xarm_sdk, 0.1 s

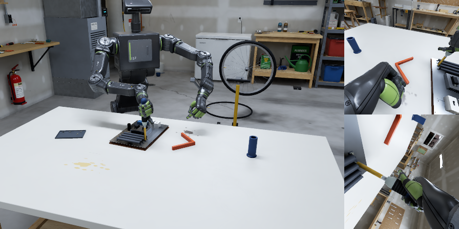R 706 -213 928, 60 -76 -25, 78 63 -4, 0, tips 65 97 78, 21 30 71, 5 29 61, -11 28 56, -27 37 70. L 638 96 857, -17 -61 -77, -98 15 10, 0, tips 21 -44 80, 17 -47 124, 6 -44 74, -10 -40 66, -22 -38 60. Base. Camera 2032 -613 1476, -85 37 -36, 40 92 0
right.set_servo_cartesian([705.9, -212.9, 928.4, -170.3, 75.0, 138.4])
right.set_gripper_position(0)
right.move_thumb(64.8, 96.5, 77.8)
right.move_index(20.9, 29.8, 71.2)
right.move_middle(5.3, 28.5, 61.2)
right.move_ring(-10.9, 27.9, 56.2)
right.move_little(-27.3, 37.3, 69.9)
left.set_servo_cartesian([638.1, 95.7, 857.3, 172.6, -39.1, -94.0])
left.set_gripper_position(0)
left.move_thumb(21.5, -44.1, 80.4)
left.move_index(17.3, -47.0, 124.1)
left.move_middle(6.1, -43.5, 74.3)
left.move_ring(-10.3, -40.1, 65.6)
left.move_little(-22.2, -38.5, 59.6)
base.move(0.0, 0.0, 0.0)

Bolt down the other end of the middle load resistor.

right.set_servo_cartesian([706.4, -212.6, 929.3, -170.6, 74.8, 138.2])
right.set_gripper_position(4)
right.move_thumb(64.1, 95.8, 79.6)
right.move_index(21.1, 29.6, 68.6)
right.move_middle(5.5, 30.7, 58.9)
right.move_ring(-10.9, 28.9, 53.3)
right.move_little(-27.5, 38.7, 68.1)
left.set_servo_cartesian([638.0, 95.7, 857.4, 172.6, -39.0, -94.0])
left.move_thumb(21.5, -44.1, 80.3)
left.move_index(16.9, -46.9, 124.0)
left.move_middle(6.2, -43.4, 75.0)
left.move_ring(-10.3, -40.0, 65.5)
left.move_little(-22.2, -38.4, 59.5)
base.move(0.1, 0.1, 0.0)
